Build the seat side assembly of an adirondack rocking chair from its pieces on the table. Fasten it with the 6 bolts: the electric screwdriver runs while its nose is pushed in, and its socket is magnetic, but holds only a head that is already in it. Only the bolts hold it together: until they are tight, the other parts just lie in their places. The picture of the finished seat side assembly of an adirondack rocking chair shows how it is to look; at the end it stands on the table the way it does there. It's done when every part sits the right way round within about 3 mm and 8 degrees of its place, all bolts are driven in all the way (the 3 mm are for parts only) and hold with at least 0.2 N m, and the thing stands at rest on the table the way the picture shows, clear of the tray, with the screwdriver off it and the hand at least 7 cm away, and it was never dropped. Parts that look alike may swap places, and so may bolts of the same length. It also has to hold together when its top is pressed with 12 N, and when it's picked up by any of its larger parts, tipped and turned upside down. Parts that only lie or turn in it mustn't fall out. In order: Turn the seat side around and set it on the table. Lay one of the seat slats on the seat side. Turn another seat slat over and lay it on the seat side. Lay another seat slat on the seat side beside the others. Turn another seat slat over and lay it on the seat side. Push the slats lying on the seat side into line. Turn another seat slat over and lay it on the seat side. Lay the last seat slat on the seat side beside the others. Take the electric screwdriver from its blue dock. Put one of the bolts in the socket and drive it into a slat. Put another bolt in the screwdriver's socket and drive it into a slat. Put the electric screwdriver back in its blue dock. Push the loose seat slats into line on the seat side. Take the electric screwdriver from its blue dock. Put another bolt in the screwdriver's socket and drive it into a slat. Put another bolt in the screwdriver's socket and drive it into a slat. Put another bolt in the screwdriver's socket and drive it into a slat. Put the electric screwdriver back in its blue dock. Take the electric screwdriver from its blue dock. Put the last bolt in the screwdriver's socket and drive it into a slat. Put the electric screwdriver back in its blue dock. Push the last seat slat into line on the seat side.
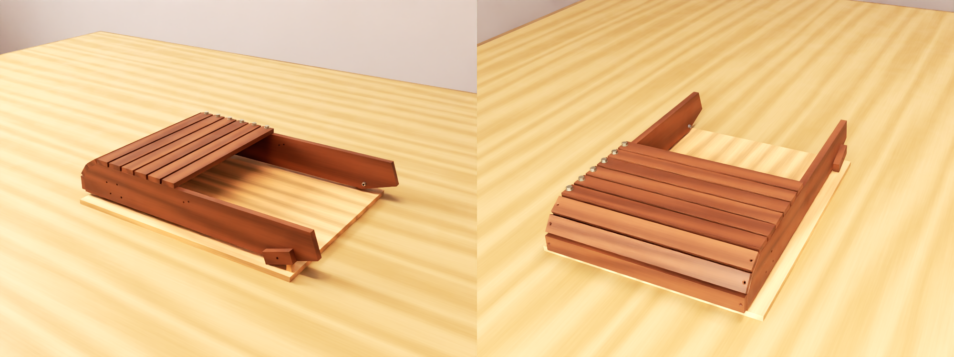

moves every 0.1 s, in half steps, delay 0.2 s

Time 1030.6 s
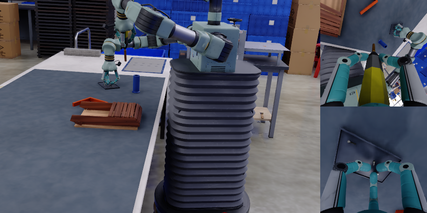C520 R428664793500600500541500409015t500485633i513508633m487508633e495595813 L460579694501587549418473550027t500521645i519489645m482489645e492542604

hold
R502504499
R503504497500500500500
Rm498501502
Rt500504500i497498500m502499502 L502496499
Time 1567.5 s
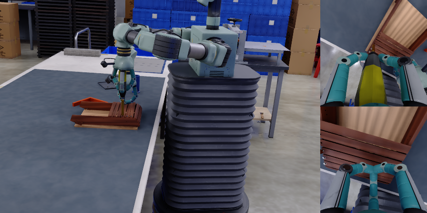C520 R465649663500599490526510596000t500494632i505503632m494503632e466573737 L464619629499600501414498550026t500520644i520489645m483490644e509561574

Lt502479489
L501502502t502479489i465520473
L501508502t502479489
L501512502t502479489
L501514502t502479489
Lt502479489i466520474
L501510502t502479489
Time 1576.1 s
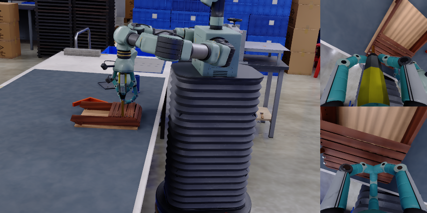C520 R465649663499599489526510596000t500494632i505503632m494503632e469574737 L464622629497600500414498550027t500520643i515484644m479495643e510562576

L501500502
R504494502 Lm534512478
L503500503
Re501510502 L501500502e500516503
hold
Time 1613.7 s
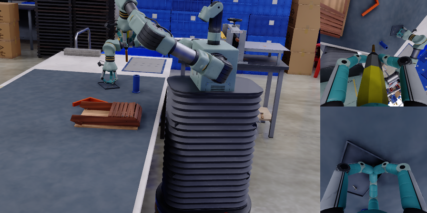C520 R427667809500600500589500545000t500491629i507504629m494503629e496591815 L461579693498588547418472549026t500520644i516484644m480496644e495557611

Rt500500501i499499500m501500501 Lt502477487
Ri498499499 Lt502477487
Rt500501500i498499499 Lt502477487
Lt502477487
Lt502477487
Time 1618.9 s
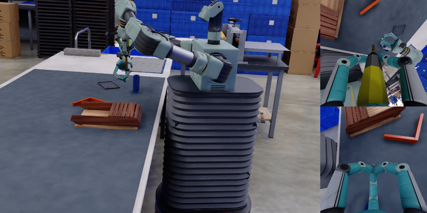C520 R456640735501566425427551544000t500491631i507504631m494503630e508597826 L461592701498588547418472549026t500520644i516484644m480495644e490566614

L504530520t502477487
R509494485495494509500 L504520515t502477487i470524475m529509483
Lt502477487
R503496497498500501500 Lt502477488
Lt502477487i469524474
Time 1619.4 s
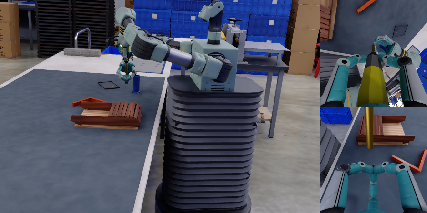C520 R459638726501557418413541527000t500491631i507504631m494503630e508599825 L461600706498588547418472549026t500520644i516484644m480495644e487570616

Lt502477487
Lt502477487i470524475
Lt502477488
Lt502477487
Lt502477487
Lt502478487
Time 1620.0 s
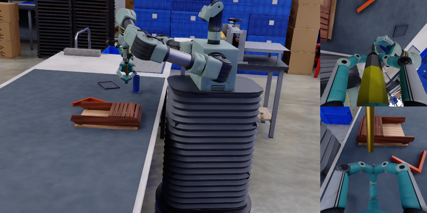C520 R459638726501557418413541527000t500491631i507504631m494503630e508600825 L461600706498588547418472549026t500520644i516484644m480495644e487570616

Lt502478488
Lt502477487i469525474
Lt502477487
Lt502477487
Lt502477487i470524475
Lt502477487
Lt502477488
Lt502477487
Lt502477487
Lt502478488
Lt502478488
Lt502478487
Lt502477487
Lt502477487i469525474
Lt502477487m530510482
Lt502477487
Lt502477487i470524475
Lt502477487
Lt502477487
Lt502478488m529509483
Lt502478488
Lt502478487
Lt502477487
Lt502477487i469525474
Lt502477487
Lt502477487
Lt502477487i470524475
Lt502477487
Lt502478487
Lt502478487
Lt502478487
Lt502477487i469525474m530510482
Lt502477487
Lt502477487
Lt502478487i470524475
Lt502478487
Lt502478487
Lt502478487
Lt502478487
Lt502478487
Lt502478487
Lt502478487
Lt502478487
Lt502478487
Lt502478487
Lt502478487
Lt502478487
Lt502478487
Lt502478487
Lt502478487
Lt502478487
Lt502478487
Lt502478487
Lt502478487
Lt502478487
Lt502478487
Lt502478487
Lt502478488
Lt502478488
Lt502478488
Lt502478487i470525474
Lt502478487
Lt502478488i470525475
Lt502478488
Lt502478488
Lt502478488
Lt502478488m529509482
Lt502478488
Lt502478488
Lt502478488
Lt502478488
Lt502478488
Lt502478488
Lt502478488
Lt502478488
Lt502478488
Lt502478488
Lt502478488
Lt502478488
Lt502478488
Lt502478488
Lt502478488
Lt502478488
Lt502478488
Lt502478488
Lt502478488
Lt502478488
Lt502478488
Lt502478488
Lt502478488
Lt502478488
Lt502478488
Lt502478488
Lt502478488
Lt502478488
Lt502478488
Lt502478488
Lt502478488
Lt502478488
L502496499500498500500t502478488
L501502502499490496500t502478488i469524474
L498510507500480490500t502478488
L496520514500470484500t502478488
L495524519501464482500t502478488
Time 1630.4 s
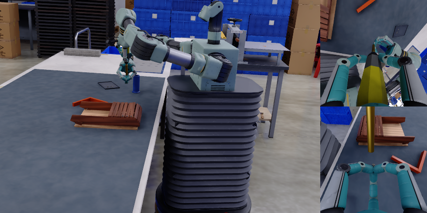C520 R459638726501557418413541527000t500491631i507504631m494503630e508600825 L461600706498588547416473547026t500520644i516484644m480495644e487570617

L497522518500470484500t502478488
L499514514501482489500t502478488
R503494497 L501508507501492494500t502478488
L501502502500500500500t502478488
L503500500500520513500t502478488
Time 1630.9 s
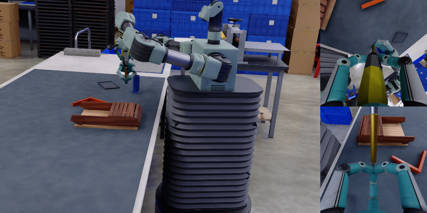C520 R459638726501557418413541527000t500491631i507504631m494503630e508600825 L459605710498588547407482531026t500520644i515484644m480495644e485573620

L503498500500544526500t502478488
L503498500500568538500t502478488
L503498497501580546500t502478488
Rt500502500i497499499 L503498497499586550500t502478488
Rt500502499i496498498m503499498 L506498498499588550500t502478488
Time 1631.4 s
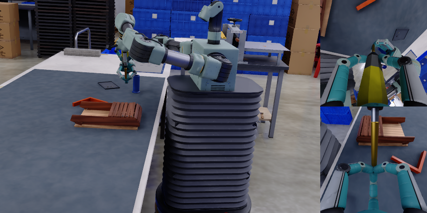C520 R459637726501557418413541527000t500491631i507504631m494503630e508599825 L459606710498588547419471551026t500520644i515484644m480495644e485573619

Rt500503499m504498498 L504498499500590551500t502478488
Rt500503498i495497496m505497497 L506498501499588550500t502478488
Rt500504498 L506500501500578544500t502478488i470525474
Rm506497497 L504502502501562536500t502478488
Ri494496496m507497496 L504506502501534520500t502478488
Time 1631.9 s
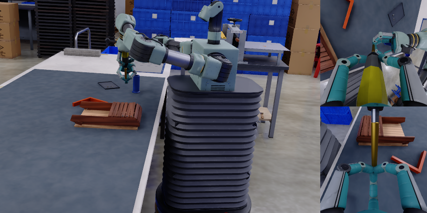C520 R459638726501557418413541527000t500492631i507504631m493504631e508600825 L459606710497587549474452584026t500520644i515484644m480495644e486573618

Rm507496496 L504510505501508504500t502478488i470525475
Ri494495495 L504512505499490493500t502478488
R503494497t500504497m507496495 L503512507500482490500t502478488
L503512507500480490500t502478488
Rm508496495 L502512506500482490500t502478488m530509482
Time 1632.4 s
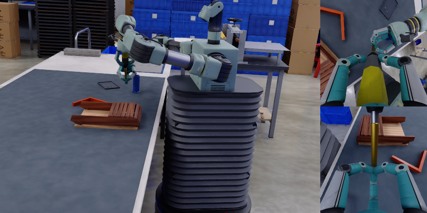C520 R459638727501557418413541527000t500492632i506504632m493504631e508600825 L460608711497587549494451587026t500520644i515484644m480495644e486573618

Rt500505497i493494494m509495494 Lt502478488
Rt500505496i493494493m510495493 Lt502478488
R502492493t500506496i492494493m511494493 L504502499500494497500t502478488
Ri492494492m512494492 L505498496501492494500t502478488
L503492495t502478488
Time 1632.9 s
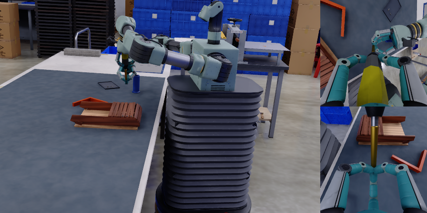C520 R459638727501557418413541527000t500493632i505505632m492504632e508600825 L459609712497587549484451586026t500520644i515484644m480495644e485574619

L505486493t502478488i471525476
R502492496 L505482493t502478488
Rt500506495 L504482492t502478488
Ri492494493m510495493 L504480492t502478488i470525475
Rt500503497i496496496m506497496 L504478489t502478488
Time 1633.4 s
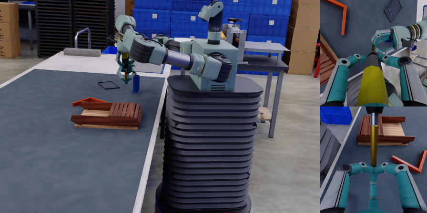C520 R459638726501557418413541527000t500493632i505505632m493504631e508600825 L460607711497587549480452585026t500520644i516484644m480495644e486573618

Rt500502499i497498498m503498498 L503474487t502478488i470525474
L501472486t502478488i470525475
Ri497497498m504498498 L501472486t502478488
Rt500503498i496497497 L504474486t502478488i470525474
Rt500504498i495497496m506497497 L504480489t502478488
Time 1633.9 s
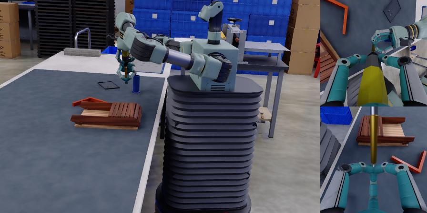C520 R459638726501557418413541527000t500492632i506504632m494503631e508600825 L460604709497587549480452585026t500520644i515484644m480495644e487571617

Rt500504497i494496495m506497496 L503498500t502478488
Rt500505497m507497495 Lt502478488
Rt500506496i493495494m508496494 Lt502478488
Ri492495494 Lt502478488
Rt500506496i491494493m509495494 L503496497t502478488
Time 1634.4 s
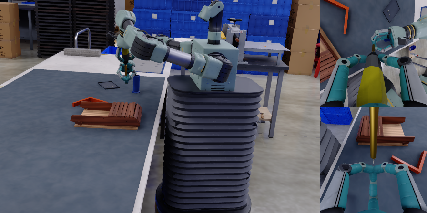C520 R459638726501557418413541527000t500492632i506504632m494503632e508600825 L460602708497587549480452585026t500520644i515484644m480495644e487570617

Rt500507495i491494492m509495493 Lt502478488
Ri490493492m510495493 Lt502478488
Rt500508495m510495492 Lt502478488
L503496497t502478488
Lt502478488
Lt502478488
Lt502478488
Lt502478488
Lt502478488
Lt502478488
Lt502478488
Lt502478488i470526474
Lt502478488
Lt502478488
Lt502478488i470525475
Lt502478488
Lt502478488
Lt502478488
Lt502478488
Lt502478488
Lt502478488
Lt502478488
Lt502478488
Lt502478488
Lt502478488
Lt502478488
Lt502478488m529508483
L502494496t502478488
L502490490t502478488
R503496495502502499500 L502486480499496498500t502478488
R503496485505504493500 L503482462495492497500t502478488
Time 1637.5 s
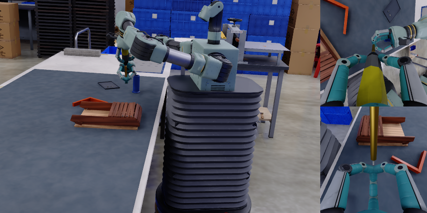C520 R459638726501557418413541527000t500493632i505503632m494503631e508600825 L460603708497587549480452585026t500520644i516484644m480495644e487570617

R500496469511510486500 L502482439489486493500t502478488
R500494446521520475500 L501484409484478490500t502478488
R500494420531530465500 L503490387480472485500t502478488
R497494394542542456500e402422407 L504492368477466485500t502478488
R499498375548552451500 L504496363475462485500t502478488
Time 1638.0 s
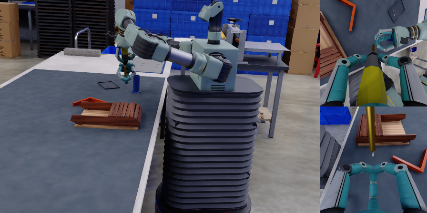C520 R459638722501562422419546535000t500493632i505503632m494503631e502596820 L459601698497590544471457586026t500520644i516484644m480495644e491566610

R502498362552562450500 L500494361473460486500t502478488
R508498354555570453500 L499494362473458486500t502478489
R508498352556574457500 L500496364471456487500t502478488
R509500349557578462500 L504498363471456487500t502478488i470526474
R504500350555580466500e446416255 L506496358471456490500t502478488i471525475
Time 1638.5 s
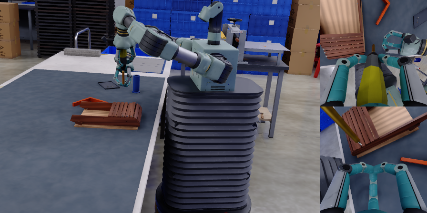C520 R459638697501584445455549575000t500493632i505503632m494503631e480577790 L459601671497596528446476580026t500520644i516484644m480495644e500561598

R502502357553580473500 L506496358472456491500t502478488i471525476
R502510375546572481500 L504498365472458494500t502478488
R505520398540560489500 L501508378473460496500t502478489
R506532431528544493500 L499524400477466498500t502478489m528508484
R504540458517528496500 L498538424482472499500t502479489
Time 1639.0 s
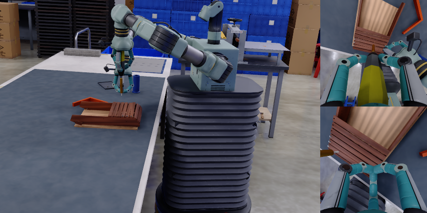C520 R459640670500598479509521597000t500493632i505503632m494503631e474564746 L460601643499600509423493563026t500520644i516484644m480495644e509556588

R502540480509516498500 L501552453487482500500t502478488i472524477
R502534493 L503558475t502479488i473523478m527507484
L504550489t502479489m527507485
L505538496497498500500t502479489i472524478
Lt502479489i472524477
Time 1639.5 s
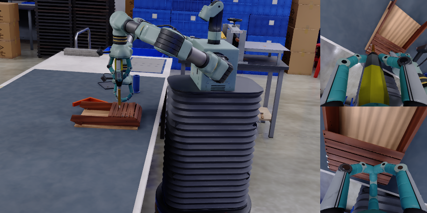C520 R460647663500599490526510596000t500493632i505503632m494503631e474567734 L460610630499600499414500551026t500520645i516485644m480495644e511560583

Lt502479489
L503498503t502479489i473524478
Lt502480489
Lt502480489
Lt502480489
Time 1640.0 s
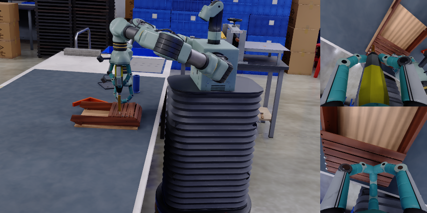C520 R460648663500599490526510596000t500493632i505503632m494503631e474568734 L460615629499600498414500550026t500520645i516485644m480495644e511562582

Lt502479489i472523478
Lt502479489
Lt502479489
Lt502479489
Lt502479489
Lt502479488
Lt502479489
Lt502479489m526507485
Lt502479489
Lt502479488
Lt502479488
Lt502479489
Lt502479488
Lt502479488i472523477m527507485
Lt502479488
Lt502479488
